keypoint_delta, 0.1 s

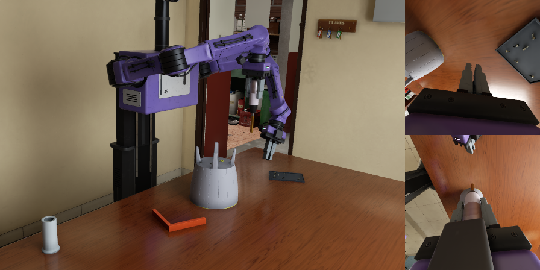R 205 241 1535, 0 100 0, 80 0 -60, 35. L 291 513 1621, -25 86 -44, 89 39 24, 8. Base. Camera 619, 1 26 97, 100 -4 0

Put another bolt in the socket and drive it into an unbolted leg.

R500499500507499494492499506 L510507513517502498505506507
